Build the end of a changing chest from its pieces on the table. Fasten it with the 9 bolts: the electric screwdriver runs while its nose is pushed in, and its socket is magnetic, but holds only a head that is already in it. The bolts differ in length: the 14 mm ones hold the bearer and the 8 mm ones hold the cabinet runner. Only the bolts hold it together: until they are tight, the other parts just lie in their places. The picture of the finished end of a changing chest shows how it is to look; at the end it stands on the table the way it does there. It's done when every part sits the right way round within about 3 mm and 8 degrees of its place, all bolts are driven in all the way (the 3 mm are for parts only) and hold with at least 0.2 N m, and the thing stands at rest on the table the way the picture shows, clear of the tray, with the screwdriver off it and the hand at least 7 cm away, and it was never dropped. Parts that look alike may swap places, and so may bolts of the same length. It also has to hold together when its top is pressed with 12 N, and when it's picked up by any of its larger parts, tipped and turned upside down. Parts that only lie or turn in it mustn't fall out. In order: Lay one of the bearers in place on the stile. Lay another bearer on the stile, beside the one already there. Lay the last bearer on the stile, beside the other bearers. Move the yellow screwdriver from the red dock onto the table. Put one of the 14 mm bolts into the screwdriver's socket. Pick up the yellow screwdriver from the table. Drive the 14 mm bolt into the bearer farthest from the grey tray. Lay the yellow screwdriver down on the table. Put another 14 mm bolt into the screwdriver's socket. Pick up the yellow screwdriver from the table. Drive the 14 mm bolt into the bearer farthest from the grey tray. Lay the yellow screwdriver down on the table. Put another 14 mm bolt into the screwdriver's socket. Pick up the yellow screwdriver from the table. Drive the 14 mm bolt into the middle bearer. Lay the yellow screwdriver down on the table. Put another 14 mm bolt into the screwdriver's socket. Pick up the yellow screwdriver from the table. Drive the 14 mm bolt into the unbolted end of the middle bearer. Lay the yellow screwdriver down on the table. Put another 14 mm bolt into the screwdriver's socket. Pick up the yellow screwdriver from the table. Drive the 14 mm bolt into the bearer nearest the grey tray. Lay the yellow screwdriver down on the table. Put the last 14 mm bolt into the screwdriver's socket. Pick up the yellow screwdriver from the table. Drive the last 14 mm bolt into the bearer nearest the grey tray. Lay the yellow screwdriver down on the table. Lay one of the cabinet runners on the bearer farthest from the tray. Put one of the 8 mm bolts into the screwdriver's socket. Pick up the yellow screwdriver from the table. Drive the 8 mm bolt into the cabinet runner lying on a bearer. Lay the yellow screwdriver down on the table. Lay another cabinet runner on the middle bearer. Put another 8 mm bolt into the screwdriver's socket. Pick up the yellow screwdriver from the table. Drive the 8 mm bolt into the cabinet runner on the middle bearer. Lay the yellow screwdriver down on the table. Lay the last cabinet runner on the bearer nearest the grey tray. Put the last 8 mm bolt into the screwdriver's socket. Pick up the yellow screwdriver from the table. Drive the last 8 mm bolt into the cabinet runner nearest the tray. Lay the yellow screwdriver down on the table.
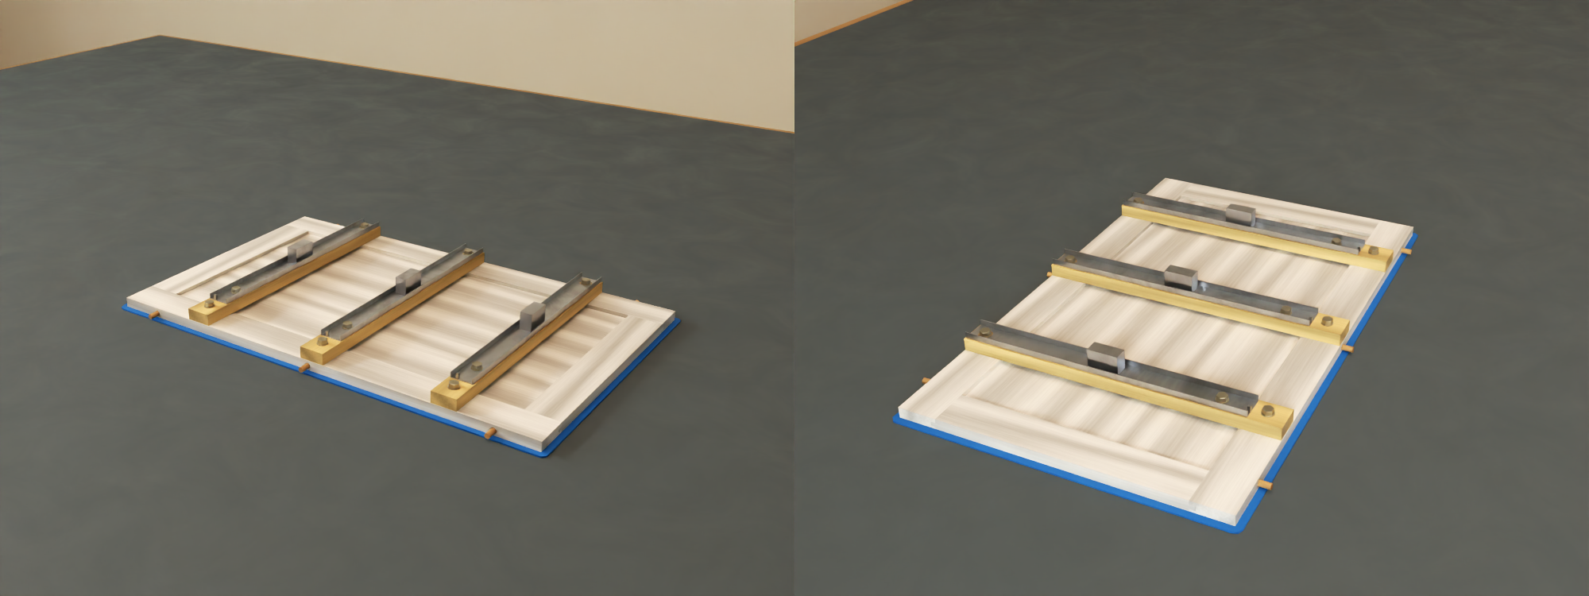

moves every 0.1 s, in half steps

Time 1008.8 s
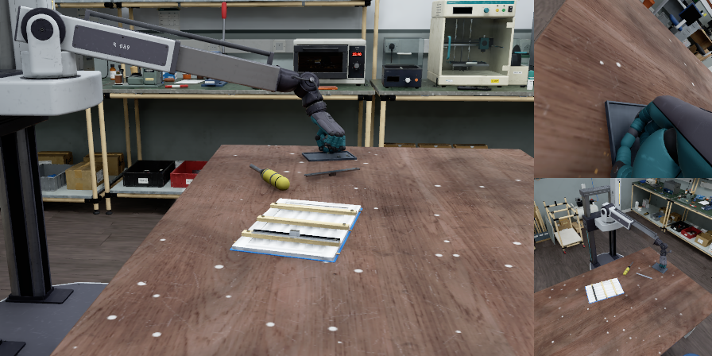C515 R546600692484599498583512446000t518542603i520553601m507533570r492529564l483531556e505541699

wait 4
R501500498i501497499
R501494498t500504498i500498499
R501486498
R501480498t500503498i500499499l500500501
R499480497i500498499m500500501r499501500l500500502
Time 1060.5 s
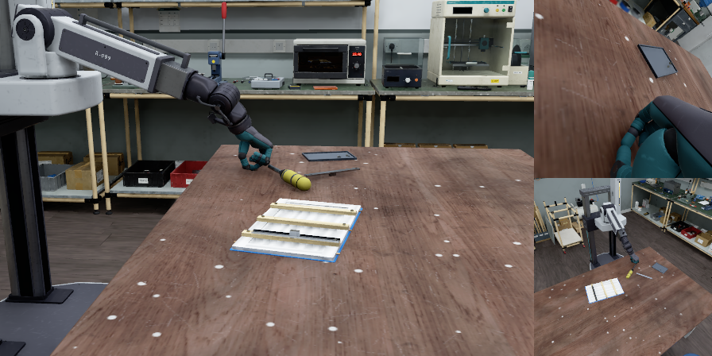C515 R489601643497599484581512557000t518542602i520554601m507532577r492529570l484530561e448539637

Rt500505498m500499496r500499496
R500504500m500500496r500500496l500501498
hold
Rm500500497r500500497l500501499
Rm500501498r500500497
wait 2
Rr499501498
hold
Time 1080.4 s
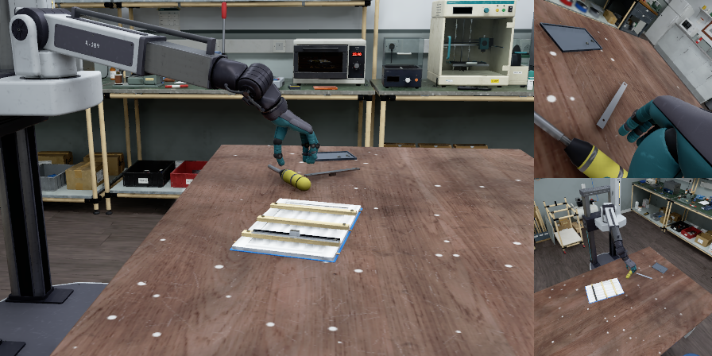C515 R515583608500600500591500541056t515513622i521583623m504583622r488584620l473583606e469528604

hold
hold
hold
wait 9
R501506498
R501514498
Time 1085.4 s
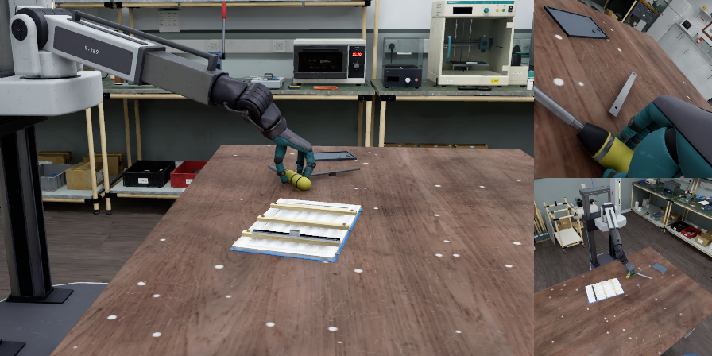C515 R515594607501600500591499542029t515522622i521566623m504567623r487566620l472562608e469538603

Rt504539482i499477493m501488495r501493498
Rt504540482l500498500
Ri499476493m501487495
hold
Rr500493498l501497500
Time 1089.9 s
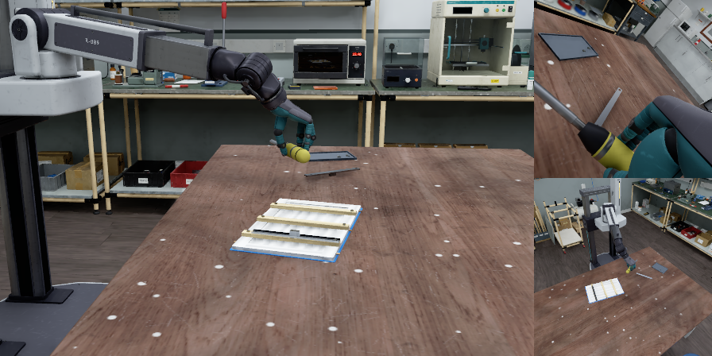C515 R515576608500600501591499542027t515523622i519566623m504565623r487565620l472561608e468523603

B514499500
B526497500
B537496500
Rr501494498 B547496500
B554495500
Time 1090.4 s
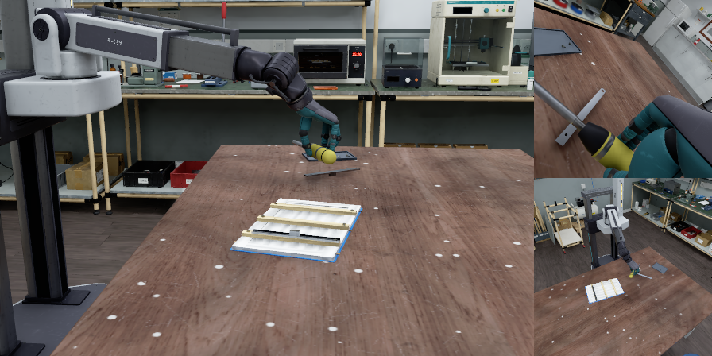C515 R533576604501600501591499542027t515523622i519566623m504565623r487565620l472561608e484523600

R503498499 B559494500
Ri501476493r500495499 B561494500
B561494500
B558495500
Ri499478493r501493498l499500500 B553495500
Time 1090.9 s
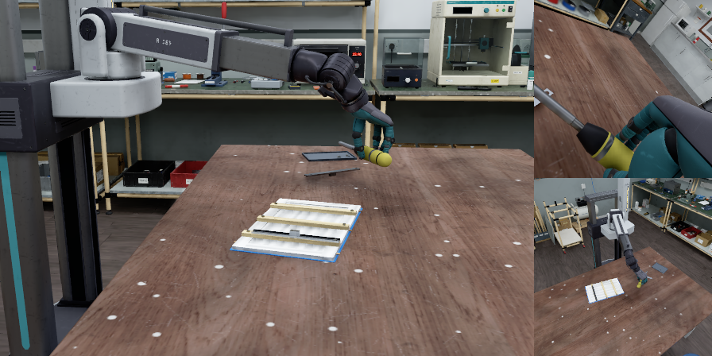C515 R564577598500600501591499542028t515523622i522565623m504566623r487565620l472561608e515523594

B546496500
B536497500
Rr500493498l500499500 B525498500
B513498500
Rl501499500
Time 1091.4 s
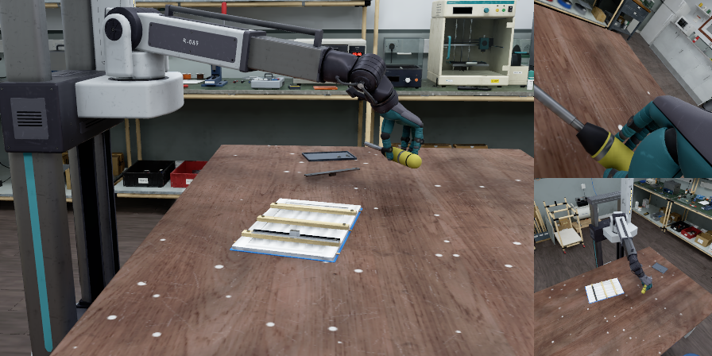C515 R578577596500600501591500542028t515523622i523565623m504566623r487565620l472561608e532523591

hold
hold
hold
hold
R500498500
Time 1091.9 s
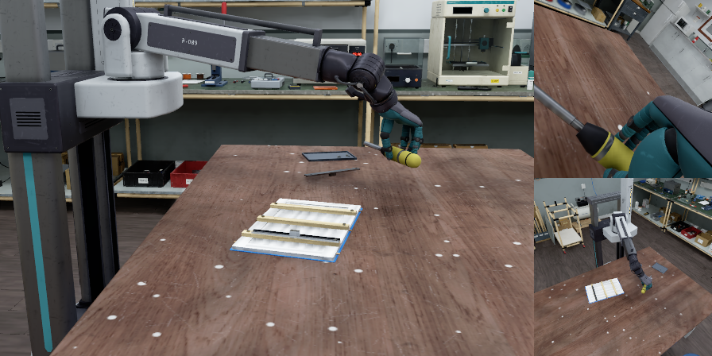C515 R578576596500600501591499542028t515523622i523565623m504566623r487565620l472561608e532523591

hold
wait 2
Ri497478493
Rl501499500
hold
Rt502538483i498478494m500489496
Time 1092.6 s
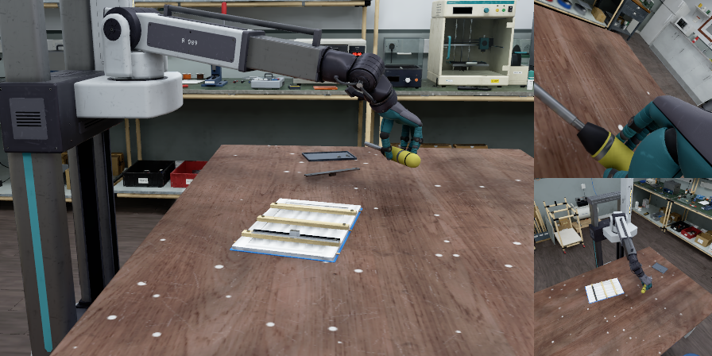C515 R578576596500600501591499542028t515523622i522565623m504566623r487565620l472561608e532523591

R495496493498504499500t501535485i499480494m500490496r501494498
R485494486496510498500t501532487i499481495
R470492471494518499500t501531488i500483496m500491497r501495499
R458490459490526497500t500530489i499485496m500492497r500496499
R451488450488530496500t500529489
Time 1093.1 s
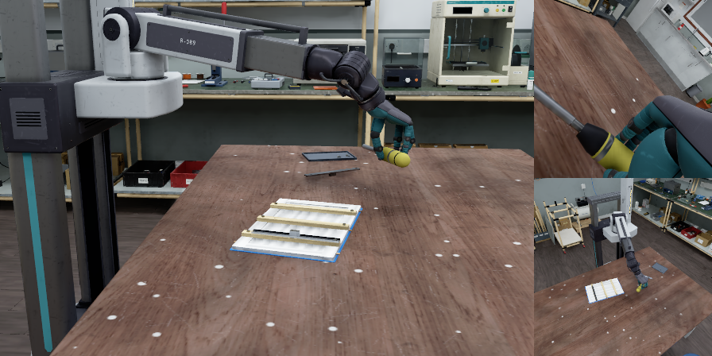C515 R571575588502600495596499527028t515522622i521565623m504565623r487565620l473561608e524522591

R448488449487532498500i499486496
R446488448487534500500t500528490m501493497
R447488450487534500500l499500500
R447488450486534502500
R448488449486532502500t500527491
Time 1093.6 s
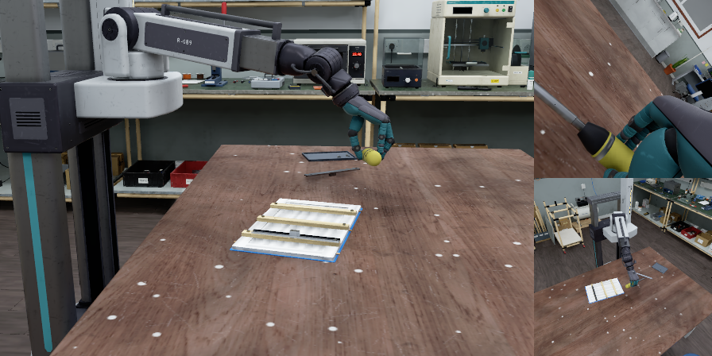C515 R557573576500599485600500500028t515523622i521566623m504566623r487565620l472561608e509519592

R448486449486532502500
R445488449487534503500
R443488449487534504500i500485497
R443488449486532506500
R445488449486532506500
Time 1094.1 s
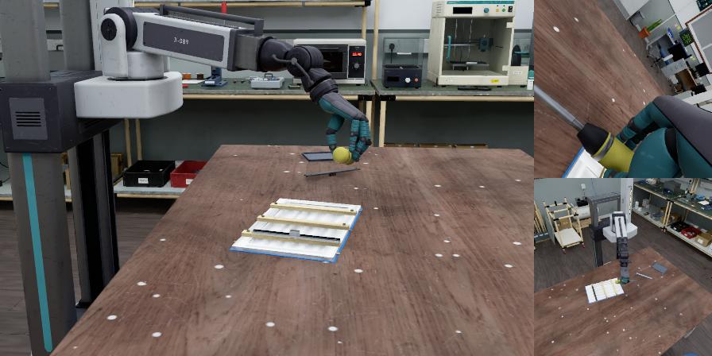C515 R541569560490596474594500467028t515522622i522565623m504566623r487565620l472561608e498517593

R444490451487534507500l500499500
R443490453487534507500t501527491i499487497m500493498
R443490453487534507500
R441490452488534510500
R441488452490534511500
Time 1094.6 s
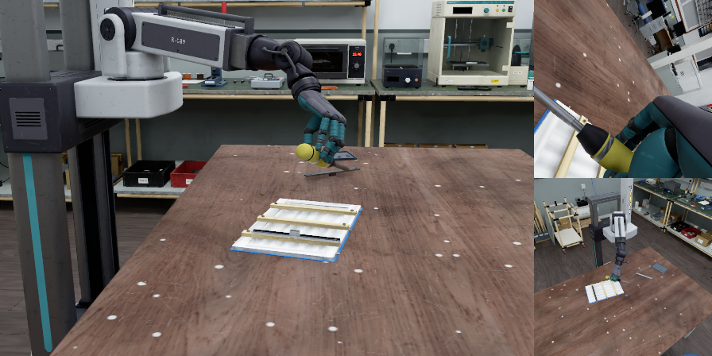C515 R524567547476592469580501440028t515522622i522565623m504565623r487565620l472561608e493516591

R440486454490534511500
R441486457490532511500
R441486457489532512500
R440484456491534513500
R441484457492534512500r501496499
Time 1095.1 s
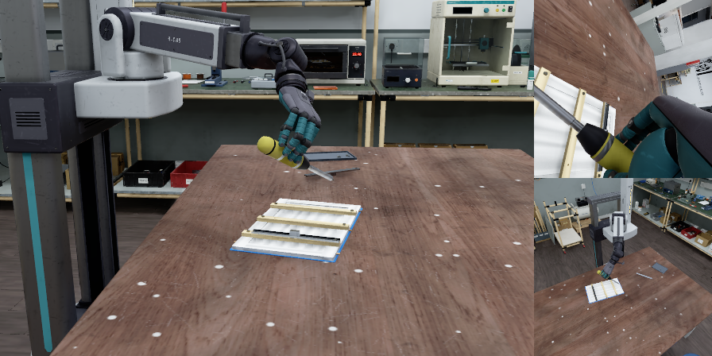C515 R507563535459587472558502419028t515522622i522565623m504565623r487565620l472561608e490515586

R441484457494534512500
R443486457493534514500
R442486459495534515500
R441486461495534513500t501527491l501500500
R440484463495534513500
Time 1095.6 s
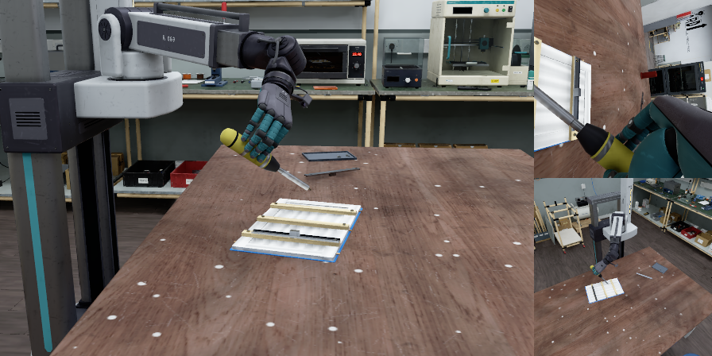C515 R491560525443581484530502405028t515522622i522565623m504565623r488565620l472561608e490514577

R442486464496534516500
R442488464499534515500t502527491
R441488466499534515500
R442488468499532515500l499500500
R446500470500532513500
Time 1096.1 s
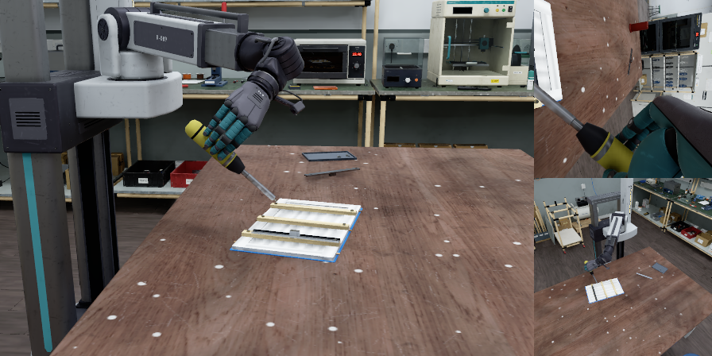C515 R474557516432573502500503400028t515522622i522565623m504565623r488565620l472561608e489514563

R449512472500528513500r500497499
R462518478501522512500
R476518485501514507500l501500500
R492510494500506504500
hold
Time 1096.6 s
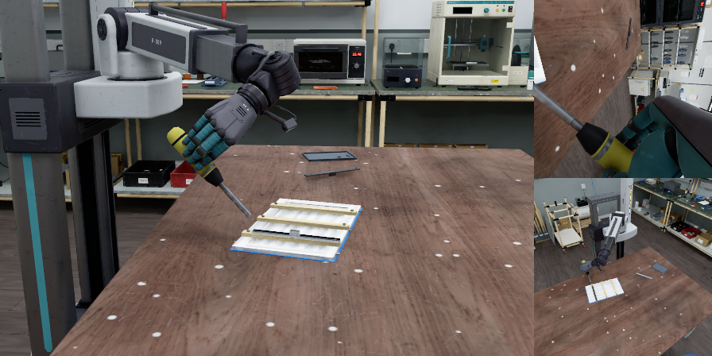C515 R466561512428568512485503401028t516522622i522565623m504565623r488565620l473561608e488520554

R502498501
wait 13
Rt500528491
hold
hold
hold
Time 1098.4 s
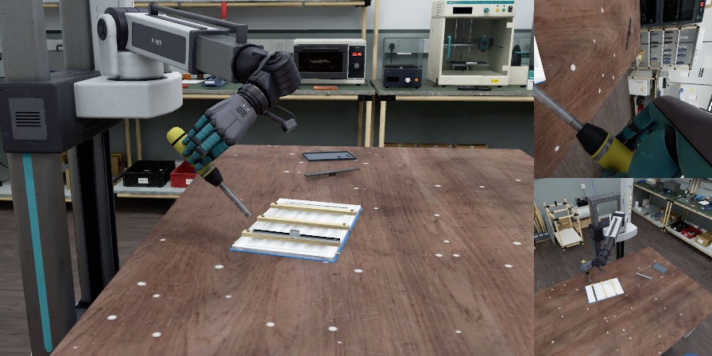C515 R466561513428568512485502401028t515522622i522565623m504565623r488565620l473561608e489520554

hold
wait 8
Rr500498500
hold
hold
Rr500496499
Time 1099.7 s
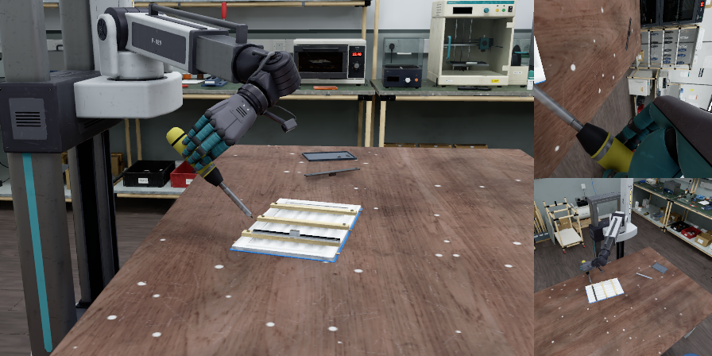C515 R466561513428568512485502401028t515522622i522565623m504565623r487565620l473561608e489520554

hold
hold
Ri498486497
hold
hold
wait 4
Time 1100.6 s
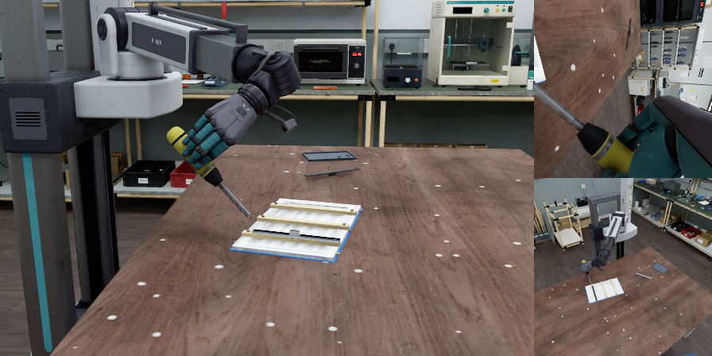C515 R466561513428568512485502401028t515522622i520565623m504565623r487565620l473561608e489520554

hold
hold
hold
hold
hold
hold
hold
Ri500487497
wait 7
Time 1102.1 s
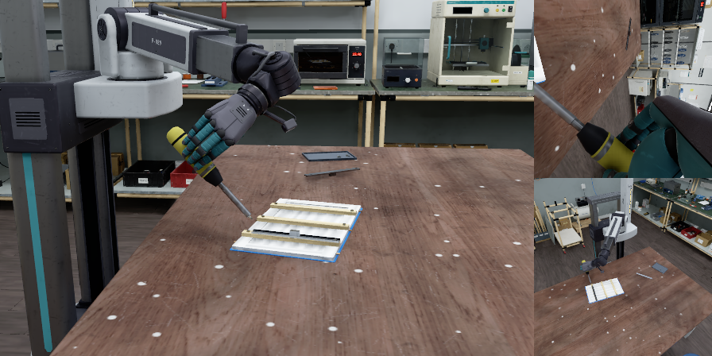C515 R466561513428568512485502401028t515522622i520565623m504565623r487565620l473561608e489520554

hold
hold
Rt500528490
hold
hold
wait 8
